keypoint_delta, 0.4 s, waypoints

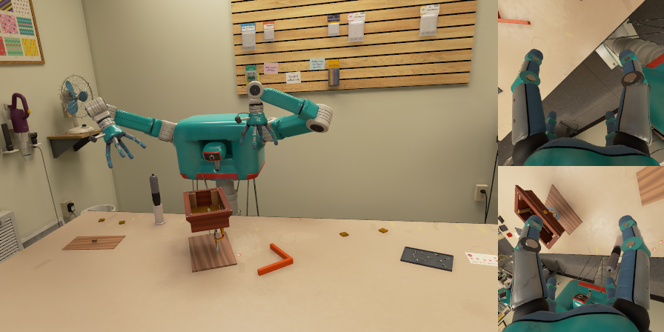R -492 293 1321, 47 86 -18, -14 27 95, 126, tips 0 -73 123, 72 0 123, 0 72 123, -72 0 123. L 18 297 1413, 0 100 0, -97 0 22, 126, tips 0 73 123, 73 0 123, 0 -73 123, -73 0 123. Base. Camera 643, -2 27 96, 100 7 0

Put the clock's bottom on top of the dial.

R434482516415553513443505525t500500500i500500500m500500500r500500500 L500500500
